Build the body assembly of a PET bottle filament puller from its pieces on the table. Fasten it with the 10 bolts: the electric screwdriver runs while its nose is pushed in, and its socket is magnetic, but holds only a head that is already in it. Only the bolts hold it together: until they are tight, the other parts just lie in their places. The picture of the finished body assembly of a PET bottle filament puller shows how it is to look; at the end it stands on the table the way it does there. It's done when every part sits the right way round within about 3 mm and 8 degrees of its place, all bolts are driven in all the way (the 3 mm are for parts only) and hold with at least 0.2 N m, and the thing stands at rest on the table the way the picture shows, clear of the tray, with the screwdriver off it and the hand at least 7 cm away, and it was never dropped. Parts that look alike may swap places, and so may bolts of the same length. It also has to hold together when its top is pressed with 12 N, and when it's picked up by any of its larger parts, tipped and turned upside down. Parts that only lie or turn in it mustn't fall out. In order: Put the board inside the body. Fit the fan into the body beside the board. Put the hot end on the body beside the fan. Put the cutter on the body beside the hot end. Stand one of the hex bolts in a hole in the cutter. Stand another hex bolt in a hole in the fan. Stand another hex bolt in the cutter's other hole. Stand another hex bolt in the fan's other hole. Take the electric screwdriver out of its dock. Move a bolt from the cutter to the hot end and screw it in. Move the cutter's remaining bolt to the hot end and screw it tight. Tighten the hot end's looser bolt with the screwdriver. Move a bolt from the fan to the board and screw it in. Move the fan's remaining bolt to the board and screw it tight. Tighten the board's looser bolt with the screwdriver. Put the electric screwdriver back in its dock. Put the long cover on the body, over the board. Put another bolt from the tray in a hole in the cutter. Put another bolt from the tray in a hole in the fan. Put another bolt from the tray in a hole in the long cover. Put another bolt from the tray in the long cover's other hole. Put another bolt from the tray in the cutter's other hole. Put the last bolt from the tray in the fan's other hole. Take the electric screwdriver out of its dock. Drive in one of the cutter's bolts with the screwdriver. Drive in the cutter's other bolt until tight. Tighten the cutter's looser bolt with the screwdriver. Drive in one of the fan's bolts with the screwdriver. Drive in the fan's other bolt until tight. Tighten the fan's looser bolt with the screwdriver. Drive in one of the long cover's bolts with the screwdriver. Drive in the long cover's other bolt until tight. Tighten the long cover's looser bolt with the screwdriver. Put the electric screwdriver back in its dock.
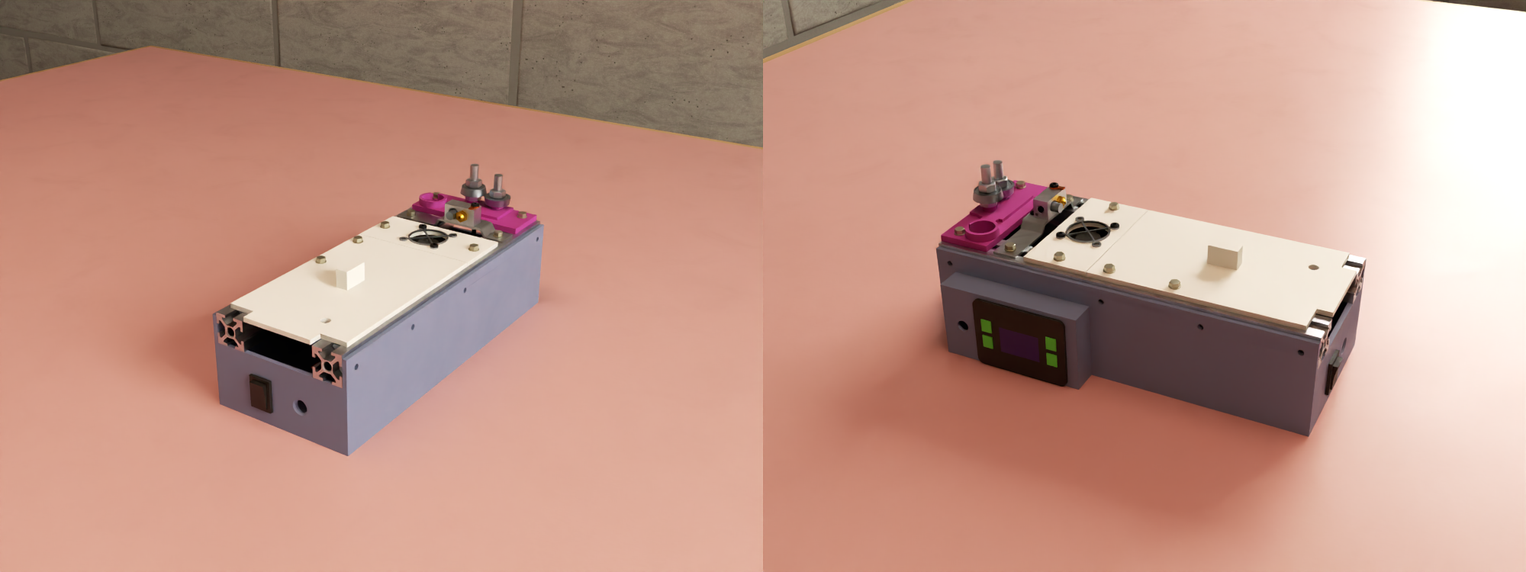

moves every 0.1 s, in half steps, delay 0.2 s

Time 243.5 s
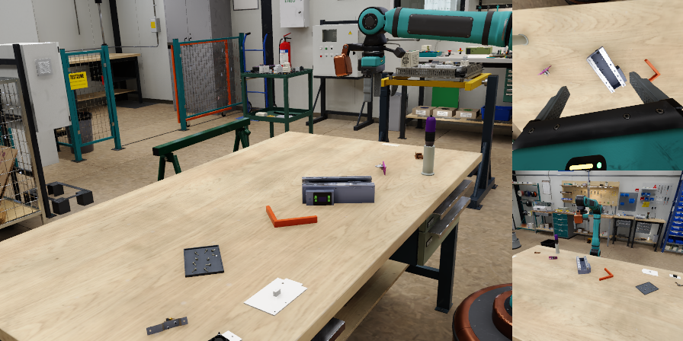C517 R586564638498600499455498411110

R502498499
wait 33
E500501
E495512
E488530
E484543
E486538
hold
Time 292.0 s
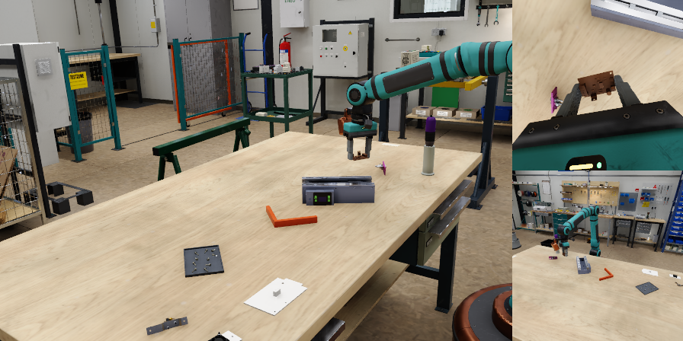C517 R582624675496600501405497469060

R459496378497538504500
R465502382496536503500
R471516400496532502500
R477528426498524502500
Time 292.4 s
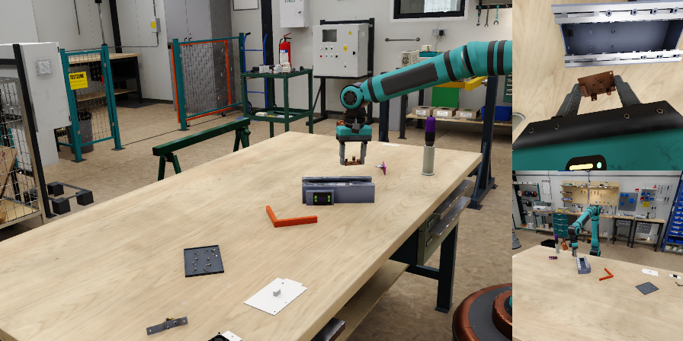C517 R573623655495600501400495492060

R487540456
R495538480
R499526494
R502510500
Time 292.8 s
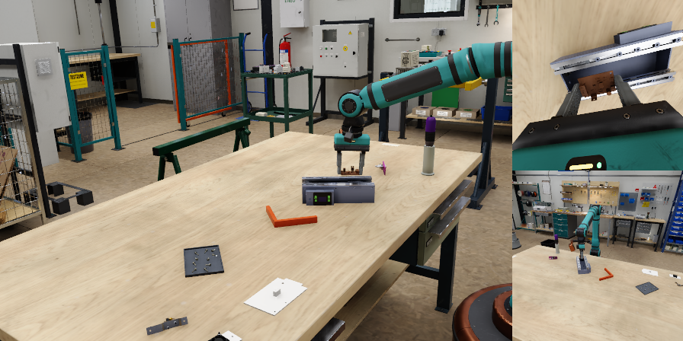C517 R569628640495600500400495508060

hold
hold
hold
hold
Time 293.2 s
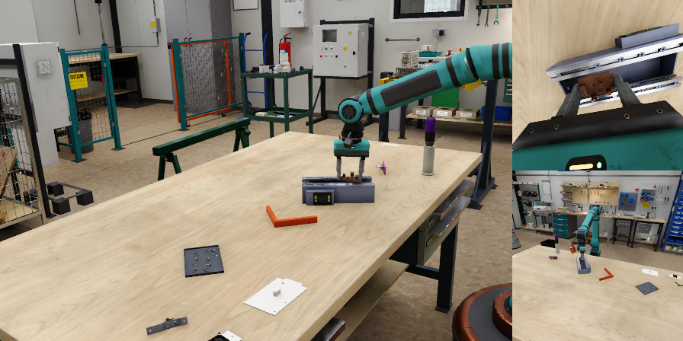C517 R568631640495600500401495508060

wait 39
R500510500500500498500
R500526502
R498546504500500496500
R501558506
R503558506
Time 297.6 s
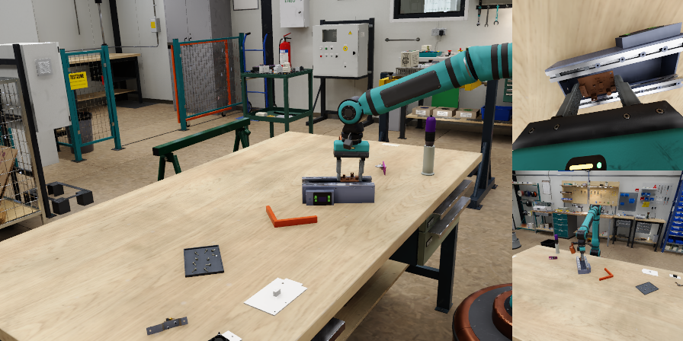C517 R568633640495600500400495508060

R502548504
R502532502
R500520502
hold
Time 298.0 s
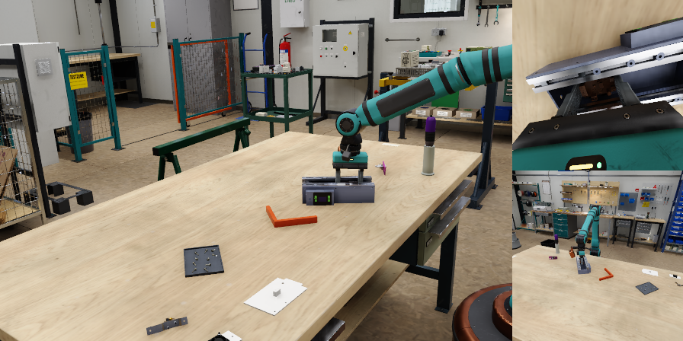C517 R568643641497600499400497508060

R500504500
hold
hold
hold
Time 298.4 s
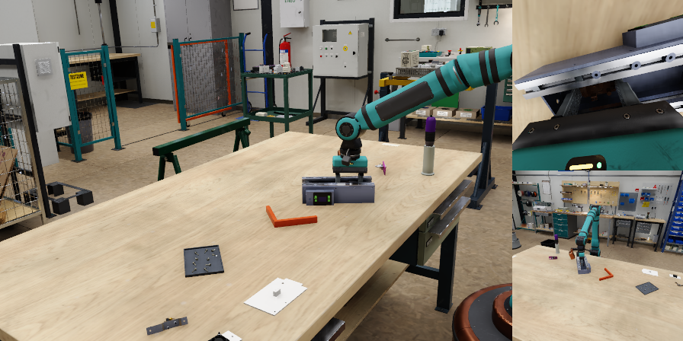C517 R568646642496600500400496509060

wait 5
R502498500500500500513
hold
hold
hold
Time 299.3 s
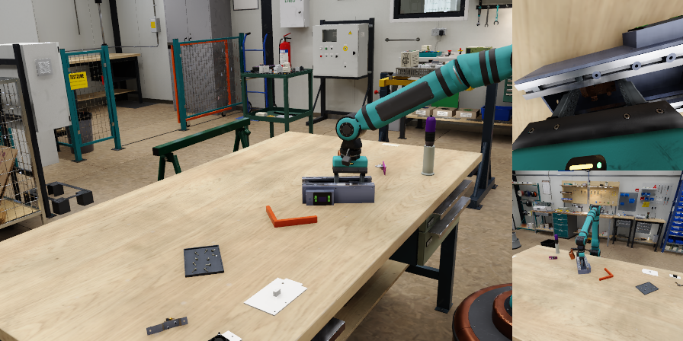C517 R568646642496600499400496509073

R502490498
R500472498
R500452498
R502436498
R504428498
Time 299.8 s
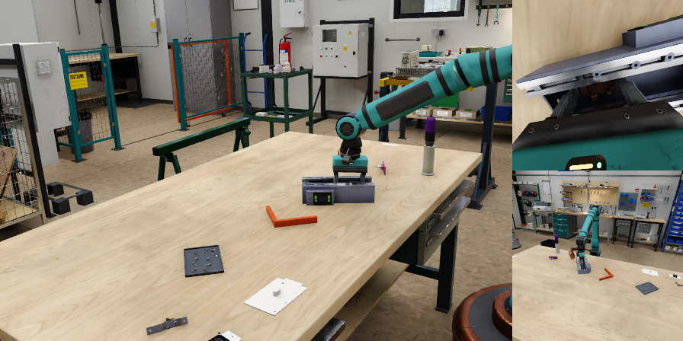C517 R568644641496600499400496509073

R504424500
R502428500
R502438500
R502454500
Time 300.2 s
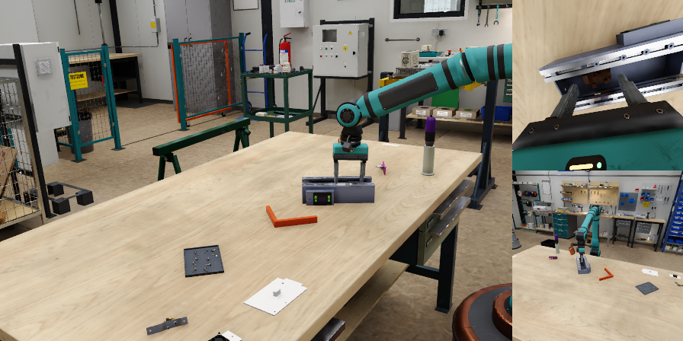C517 R568633641496600500400496508073

hold
R500488500
hold
hold
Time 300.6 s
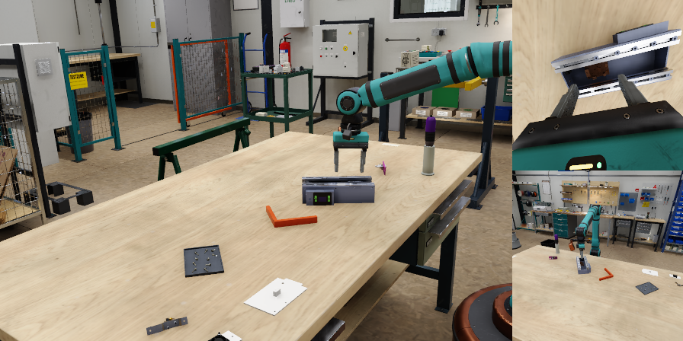C517 R568624641496600499400496508073

R502498498
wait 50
R499492494500498500500
R492478483500494500500
R483468459500486500503
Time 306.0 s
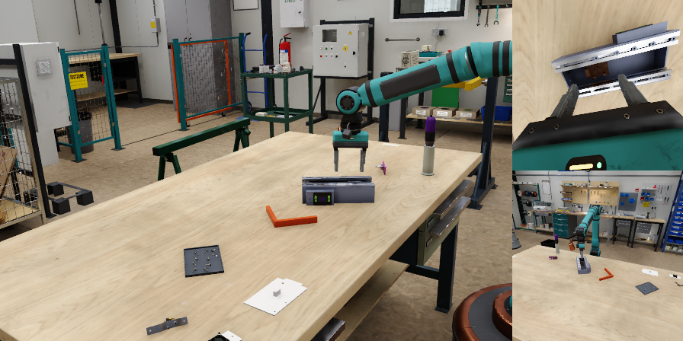C517 R568624641496600499400496508073

R469466428500476500500
R459472402500466500497
R454482385500460500500
R453490378500458500500
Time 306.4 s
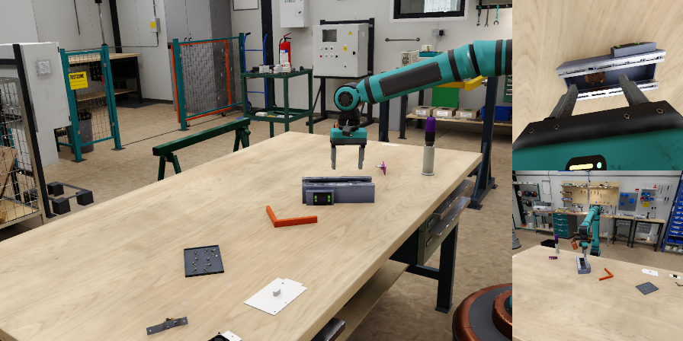C517 R565620633496600499400496499074

R452494377500458500500
R450494376500458500497
R451496376498458500500
R450496374498458499500
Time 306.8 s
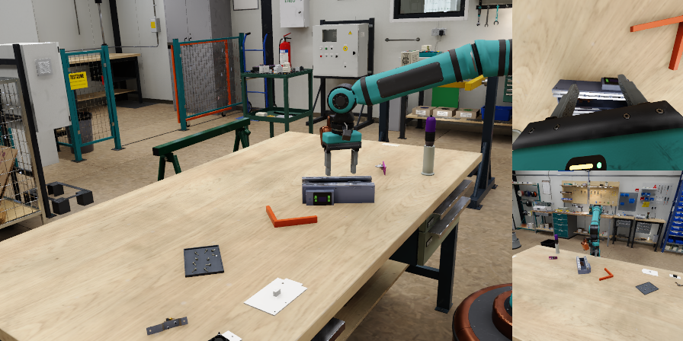C517 R556618613497600499404497474069

R450500377498458499500
R447502378499458502500
R446502379499458502500
R447502379497458501503
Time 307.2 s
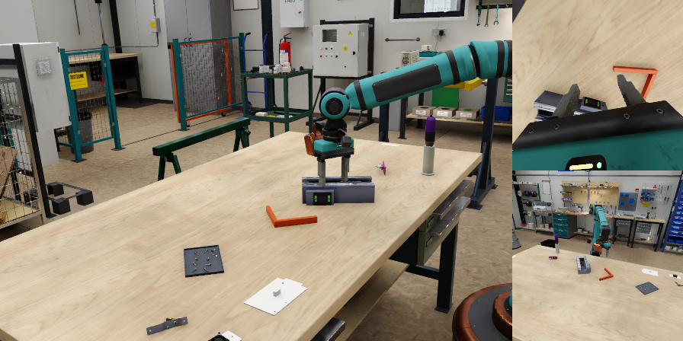C517 R548618591498600499413498450069

R449500381498458499500
R451500382498458499497
R450500379499456501500
R448500378499456501497
